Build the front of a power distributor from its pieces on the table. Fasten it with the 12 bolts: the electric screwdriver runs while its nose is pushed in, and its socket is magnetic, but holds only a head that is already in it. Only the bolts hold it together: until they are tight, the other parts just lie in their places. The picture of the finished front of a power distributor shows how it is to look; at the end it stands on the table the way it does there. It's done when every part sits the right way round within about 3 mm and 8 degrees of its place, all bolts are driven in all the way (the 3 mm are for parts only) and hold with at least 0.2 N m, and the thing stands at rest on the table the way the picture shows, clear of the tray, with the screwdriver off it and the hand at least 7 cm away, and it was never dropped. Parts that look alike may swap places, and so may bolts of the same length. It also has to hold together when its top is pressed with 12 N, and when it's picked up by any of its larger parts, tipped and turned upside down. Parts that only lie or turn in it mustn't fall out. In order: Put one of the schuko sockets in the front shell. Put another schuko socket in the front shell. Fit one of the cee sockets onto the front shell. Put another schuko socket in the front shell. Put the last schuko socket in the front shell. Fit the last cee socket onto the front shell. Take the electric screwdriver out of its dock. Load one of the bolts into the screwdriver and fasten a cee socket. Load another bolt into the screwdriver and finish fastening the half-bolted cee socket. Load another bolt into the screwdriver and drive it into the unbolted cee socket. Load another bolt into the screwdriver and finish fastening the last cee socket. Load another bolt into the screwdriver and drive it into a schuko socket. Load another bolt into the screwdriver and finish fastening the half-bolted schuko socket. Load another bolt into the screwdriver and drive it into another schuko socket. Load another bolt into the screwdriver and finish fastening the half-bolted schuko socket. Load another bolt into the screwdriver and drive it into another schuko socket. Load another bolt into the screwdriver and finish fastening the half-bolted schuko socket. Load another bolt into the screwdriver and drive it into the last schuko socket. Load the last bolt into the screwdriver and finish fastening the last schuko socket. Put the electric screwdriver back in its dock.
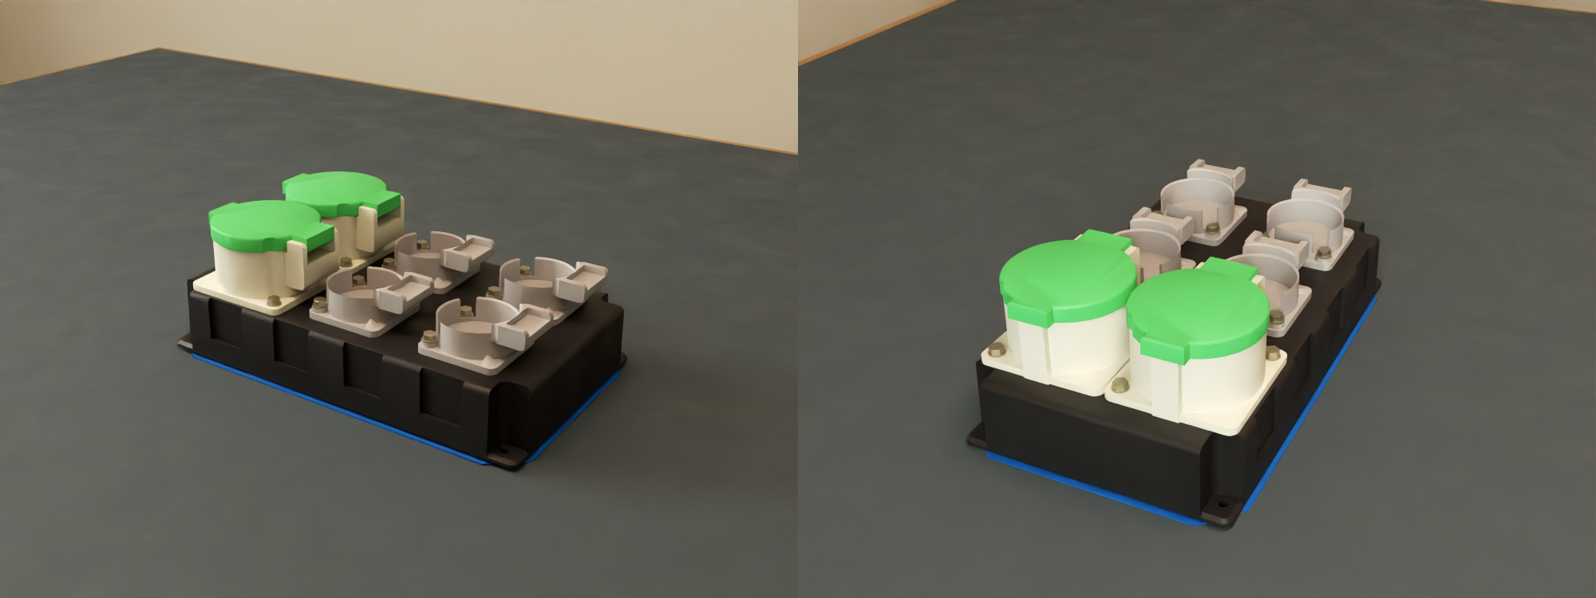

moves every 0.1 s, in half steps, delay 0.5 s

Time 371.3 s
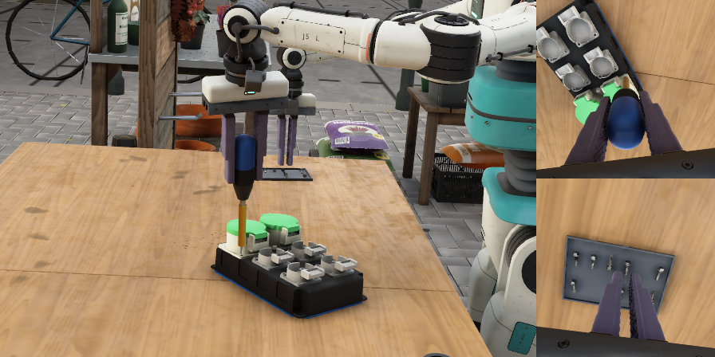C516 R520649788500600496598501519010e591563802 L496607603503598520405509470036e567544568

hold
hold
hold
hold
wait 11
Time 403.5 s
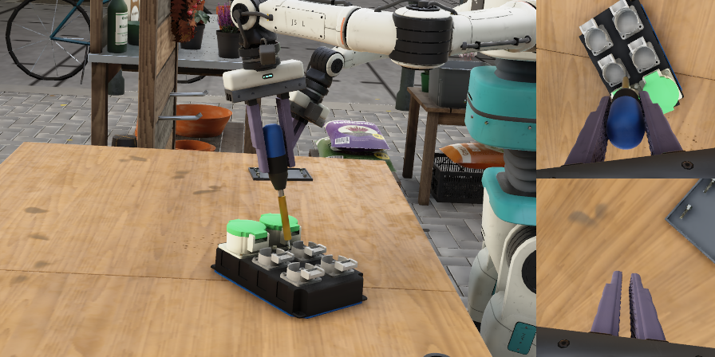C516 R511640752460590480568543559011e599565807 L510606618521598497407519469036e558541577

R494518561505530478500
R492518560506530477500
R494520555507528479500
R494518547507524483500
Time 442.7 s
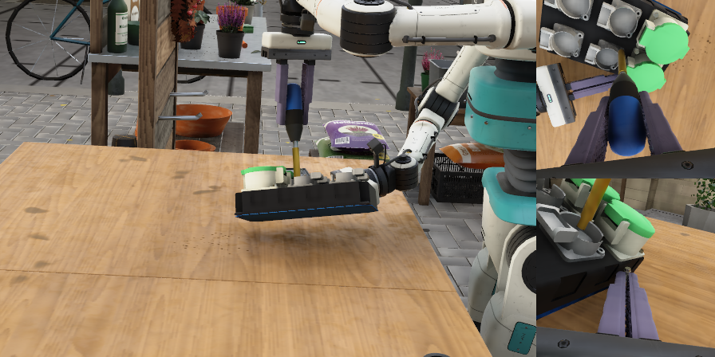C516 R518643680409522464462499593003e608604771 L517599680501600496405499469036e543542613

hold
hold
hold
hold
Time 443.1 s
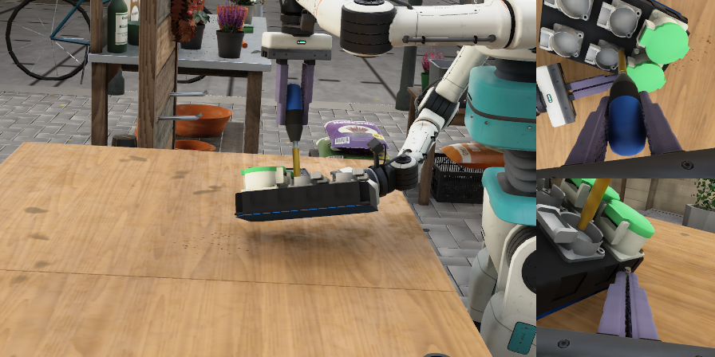C516 R518643680409522464462499593003e608604771 L517599680501600496405499469036e543542613

hold
hold
hold
hold
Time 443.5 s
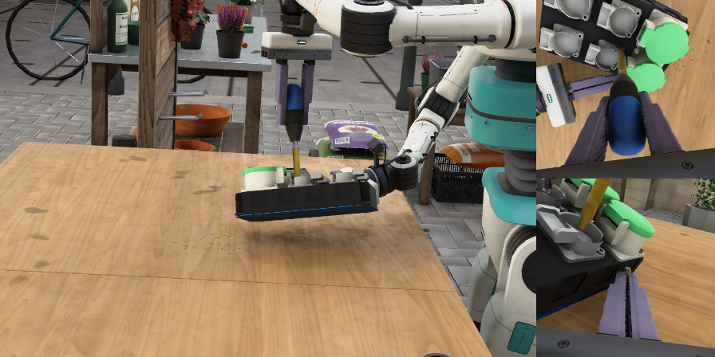C516 R518643680409522464462499593003e608604771 L517599680501600496405499469036e543542613

hold
hold
hold
hold
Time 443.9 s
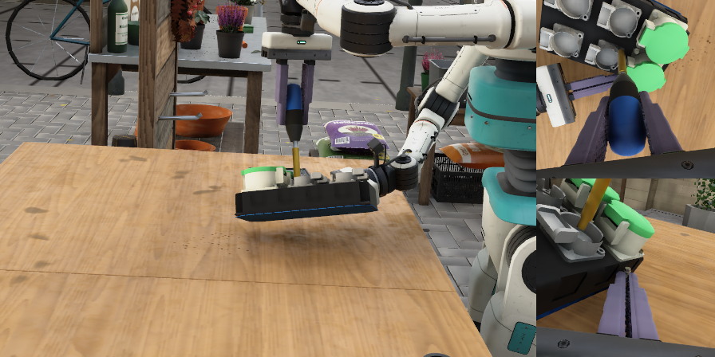C516 R518643680409522464462499593003e608604771 L517599680501600496405499469036e543542613

hold
hold
hold
hold
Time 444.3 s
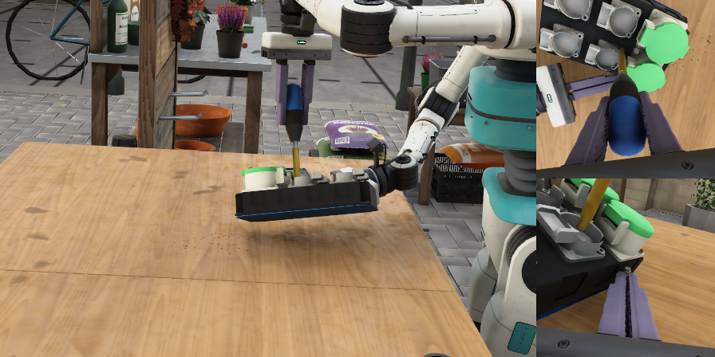C516 R518643680409522464462499593003e608604771 L517599680501600496405499469036e543542613

hold
hold
hold
hold
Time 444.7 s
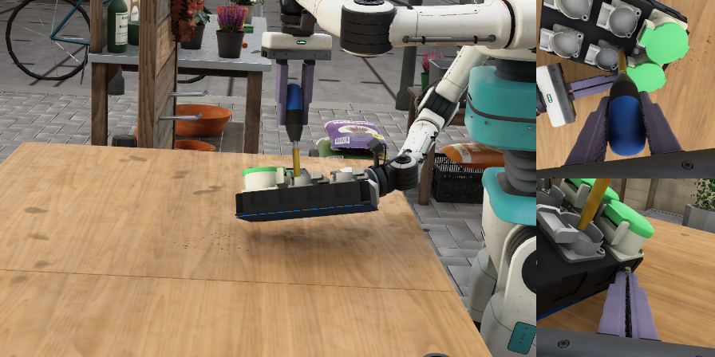C516 R518643680409522464462499593003e608604771 L517599680501600496405499469036e543542613

hold
hold
hold
hold
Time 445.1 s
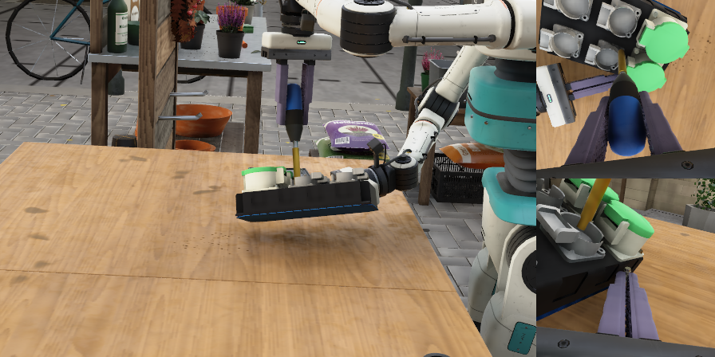C516 R518643680409522464462499593003e608604771 L517599680501600496405499469036e543542613

hold
hold
hold
hold
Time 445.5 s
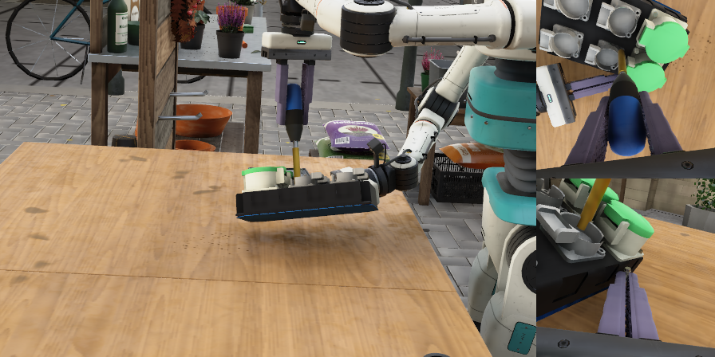C516 R518643680409522464462499593003e608604771 L517599680501600496405499469036e543542613

hold
hold
hold
hold
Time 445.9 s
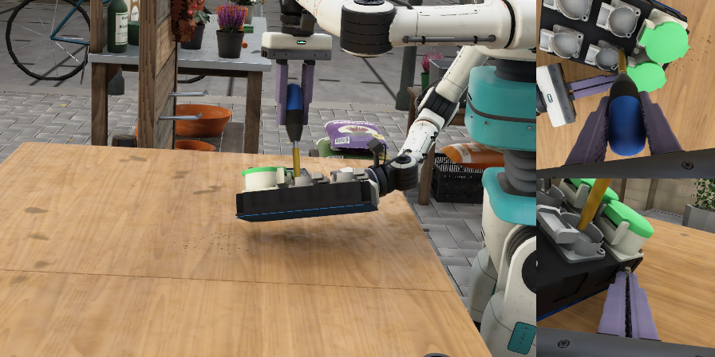C516 R518642680409522464463499593003e607604771 L517599680501600496405499469036e543542613

hold
hold
hold
hold
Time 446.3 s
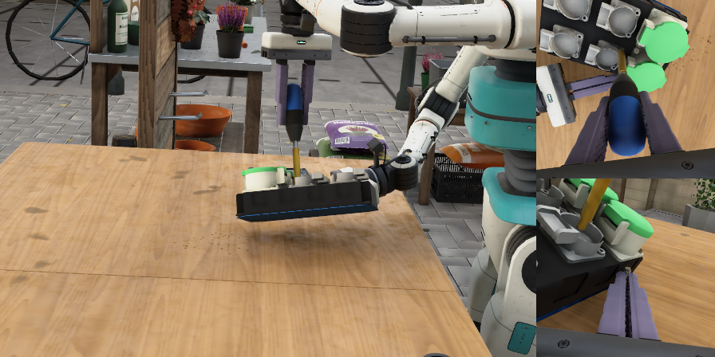C516 R518642680409522464463499593003e607604771 L517599680501600496405499469036e543542613

hold
hold
hold
hold
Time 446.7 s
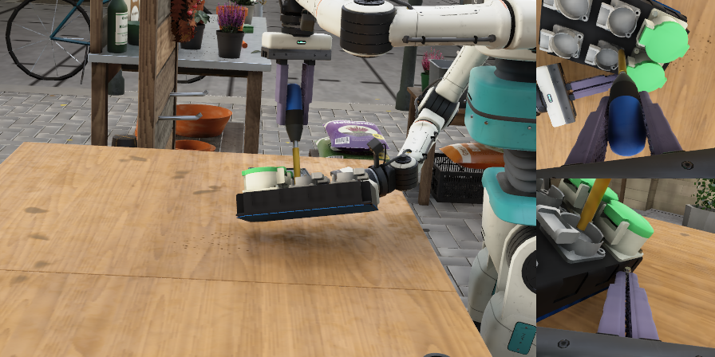C516 R518642680409522464463499593003e607604771 L517599680501600496405499469036e543542613

hold
hold
hold
hold
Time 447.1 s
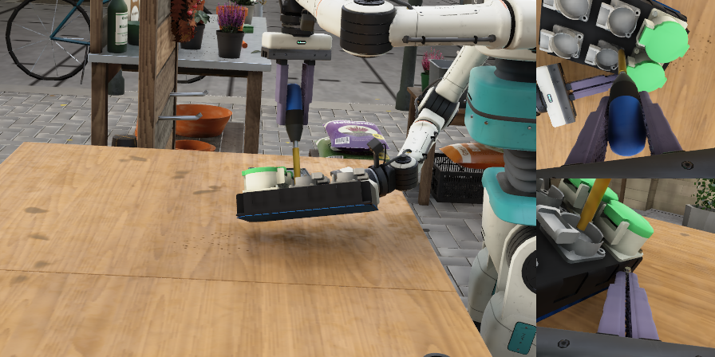C516 R518642680409522464463499593003e607604771 L517599680501600496405499469036e543542613

hold
hold
hold
hold
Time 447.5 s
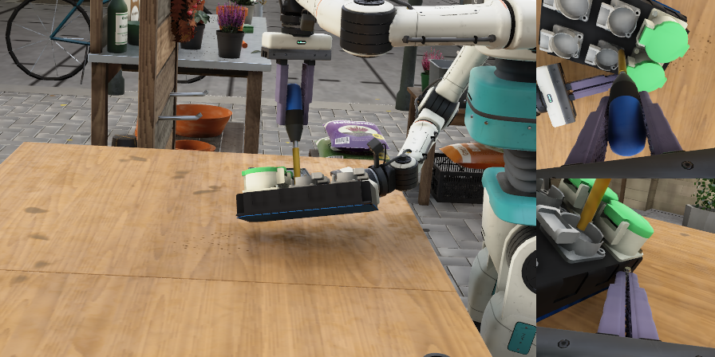C516 R518642680409522464463499593003e607604771 L517599680501600496405499469036e543542613

hold
hold
hold
hold
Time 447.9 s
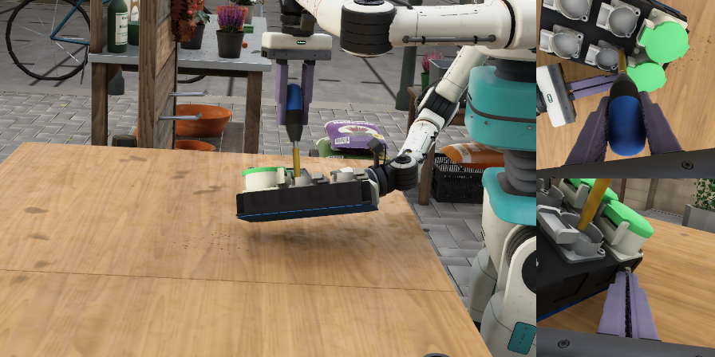C516 R518642680409522464462499593003e607604771 L517599680501600496405499469036e543542613

hold
hold
hold
hold
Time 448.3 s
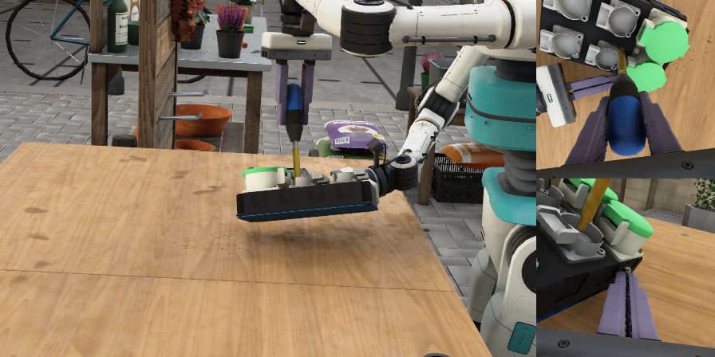C516 R518642680409522464463499593003e607604771 L517599680501600496405499469036e543542613

hold
hold
hold
hold
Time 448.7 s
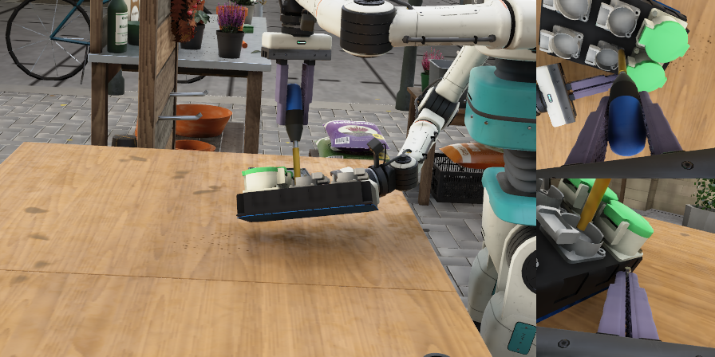C516 R518642680409522464463499593003e607604771 L517599680501600496405499469036e543542613

hold
hold
hold
hold
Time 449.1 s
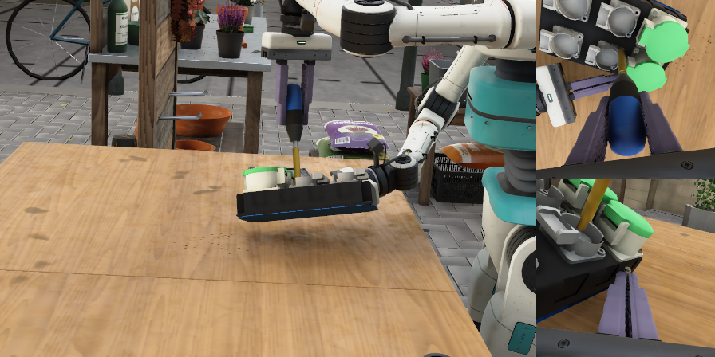C516 R518642680409522464463499593003e607604771 L517599680501600496405499469036e543542613

hold
hold
hold
hold
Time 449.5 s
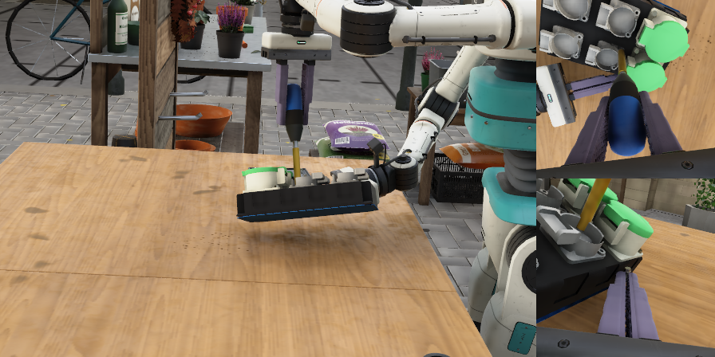C516 R518642680409522464463499593003e607604771 L517599680501600496405499469036e543542613

hold
hold
hold
hold
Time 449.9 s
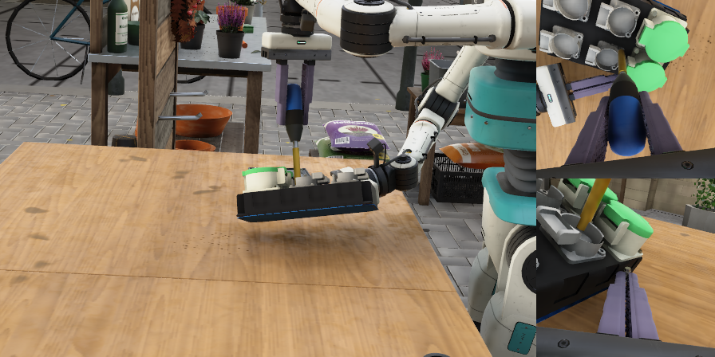C516 R518642680409522464463499593003e607604771 L517599680501600496405499469036e543542613

hold
hold
hold
hold
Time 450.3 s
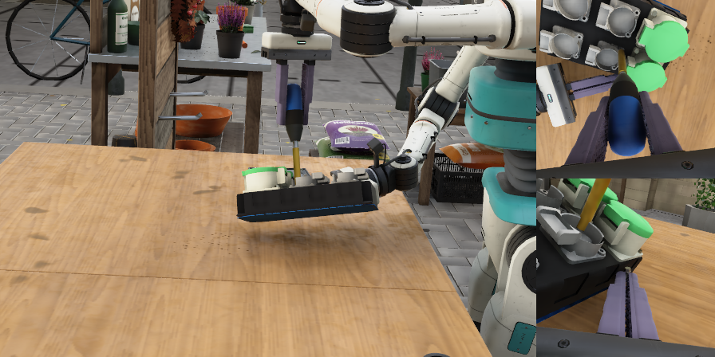C516 R518642680409522464463499593003e607604771 L517599680501600496405499469036e543542613

hold
hold
hold
hold
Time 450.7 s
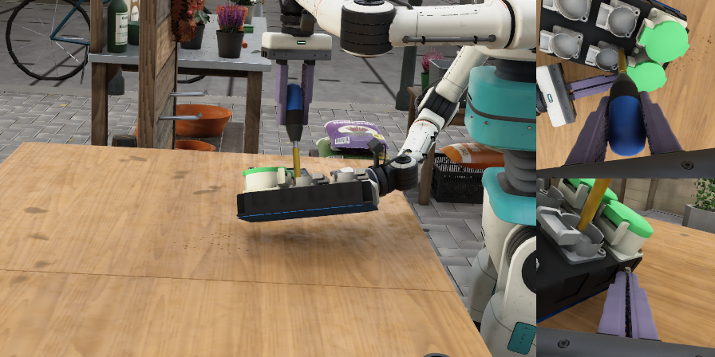C516 R518642680409522464463499593003e607604771 L517599680501600496405500469036e543542613

hold
hold
hold
hold
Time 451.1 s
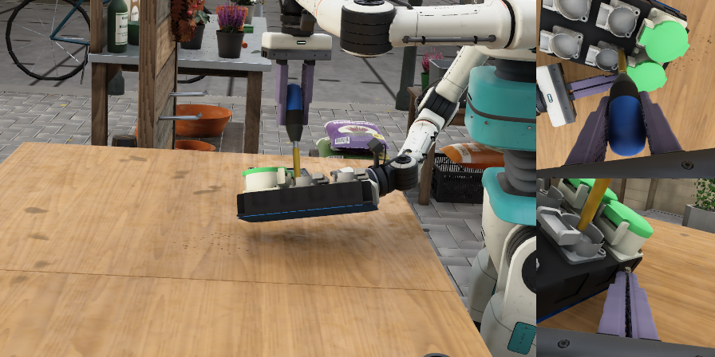C516 R518642680409522464463499593003e607604771 L517599680501600496405499469036e543542613

hold
hold
hold
hold
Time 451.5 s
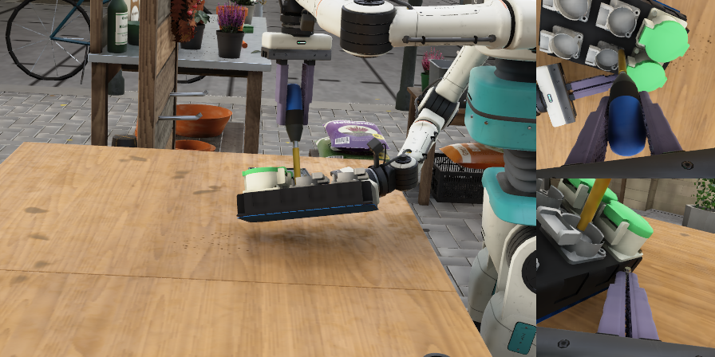C516 R518642680409522464463499593003e607604771 L517599680501600496405499469036e543542613

hold
hold
hold
hold
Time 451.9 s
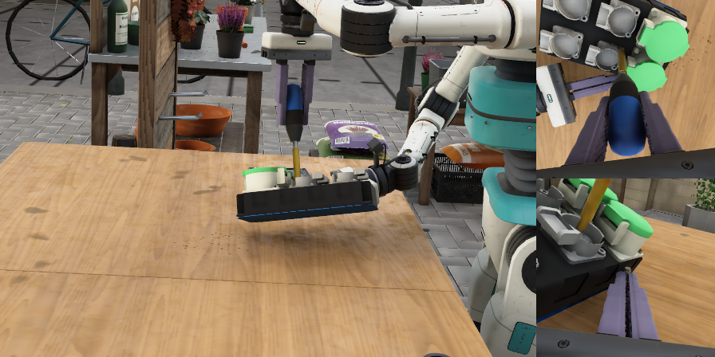C516 R518642680409522464463499593003e607604771 L517599680501600496405499469036e543542613

hold
hold
hold
hold
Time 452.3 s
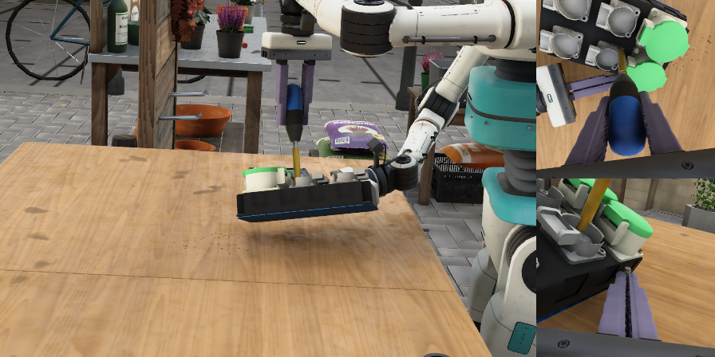C516 R518642680409522464463499593003e607604771 L517599680501600496405499469036e543542613

hold
hold
hold
hold
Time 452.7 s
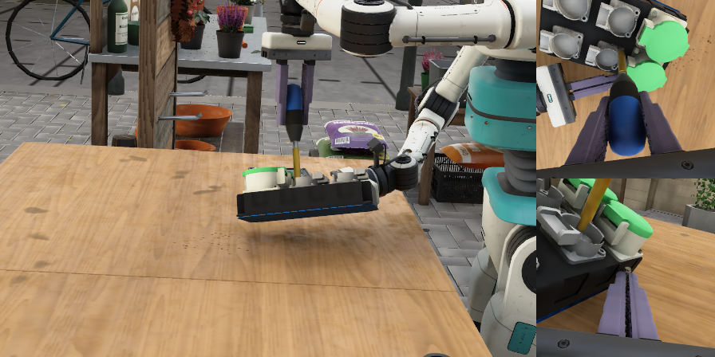C516 R518642680409522464463499593003e607604771 L517599680501600496405499469036e543542613

hold
hold
hold
hold
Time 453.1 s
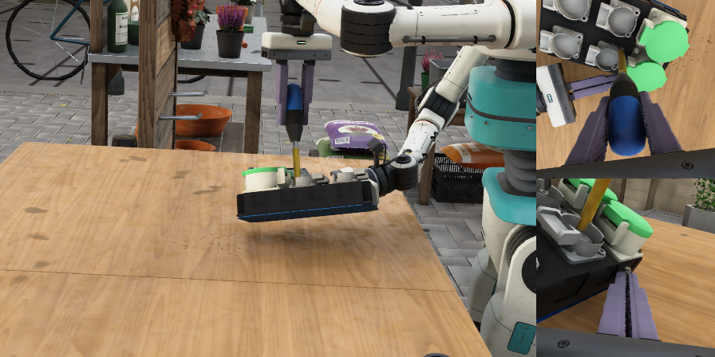C516 R518642680409522464463499593003e607604771 L517599680501600496405499469036e543542613

hold
hold
hold
hold
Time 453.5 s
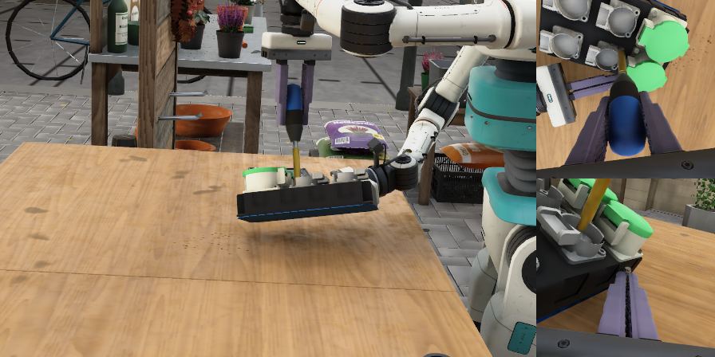C516 R518642680409522464463499593003e607604771 L517599680501600496405499469036e543542613

hold
hold
hold
hold
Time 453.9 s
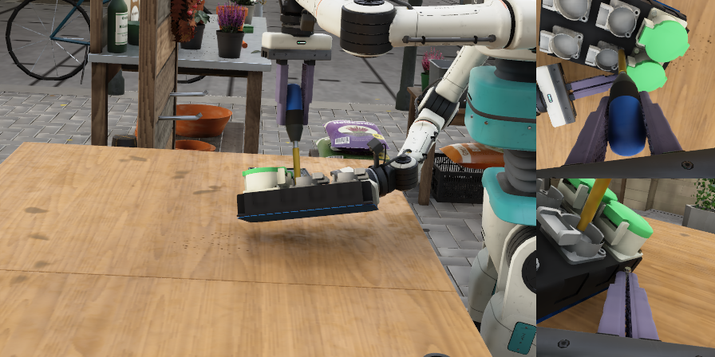C516 R518642680409522464463499593003e607604771 L517599680501600496405499469036e543542613

hold
hold
hold
hold
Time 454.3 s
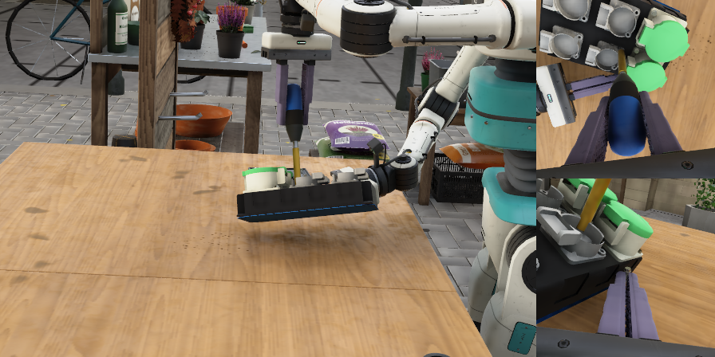C516 R518642680409522464463499593003e607604771 L517599680501600496405499469036e543542613

hold
hold
hold
hold
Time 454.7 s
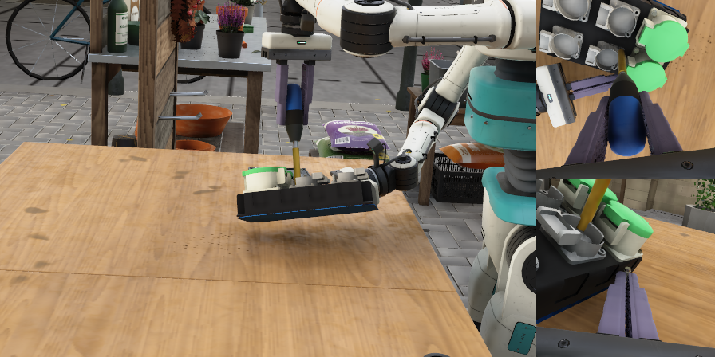C516 R518642680409522464463499593003e607604771 L517599680501600496405499469036e543542613

hold
hold
R503480483 L501504506
R503482483496496506500 L503506505510502502500
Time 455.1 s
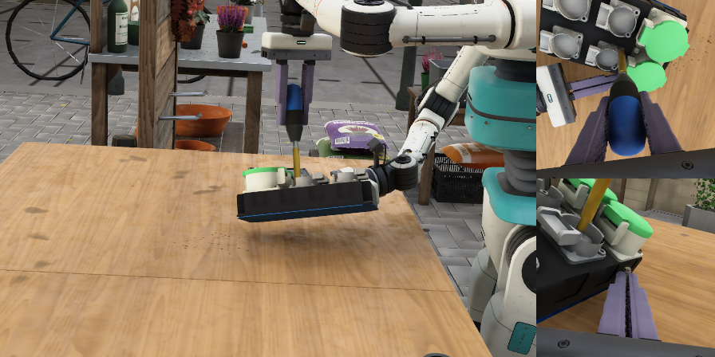C516 R518642680409522464463499593003e607604771 L517599680501600496405499469036e543542613

R503482483498494505500 L502506504512500501500
R502484481501494506500 L503506501513500503500
R502484481501494506500 L502508499514500502500
R502486481501496506500 L502508499514500502500
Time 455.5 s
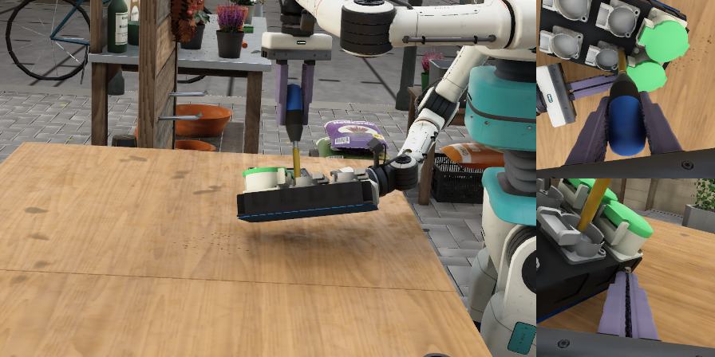C516 R518642680409522464463499593003e607604771 L517599680501600496405499469036e543542613

R502486481503494505500 L504508498514500502500
R502486481503494505500 L505508497515500504500
R504486480503494505500 L504508496517498503500
R504486480503494505500 L504508494519498502500
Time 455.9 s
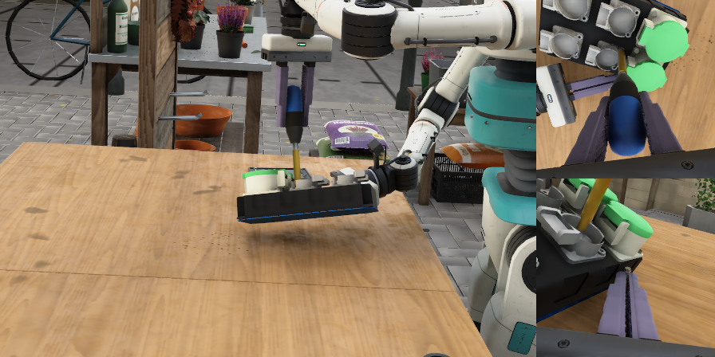C516 R518643680409522464462497592003e607604771 L518600679500600498405500469036e544543611

R504486480504494504500 L504508494517500503500
R504484480505494506500 L502506495517500503500e516508456
R503484479505494506500 L503506492517500503500
R503482479505492506500 L503504492517500503500
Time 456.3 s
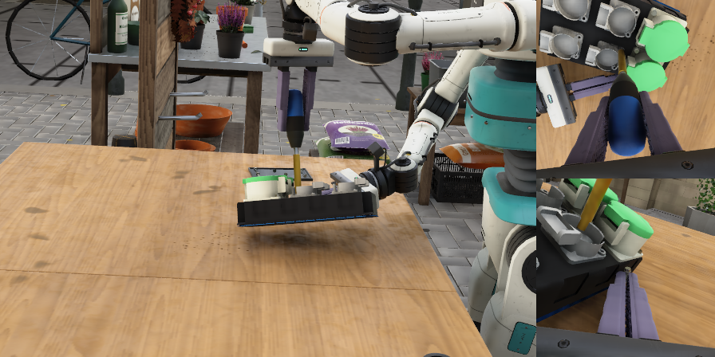C516 R518645680410523464461492592003e607605770 L518602677500600502405500468036e545545606

R505482478505492506500 L505504491519498502500
R505482479504494504500 L505502491519498502500
R505482478504494504500 L505502493518500505500
R505482478505494506500 L505502493518500505500
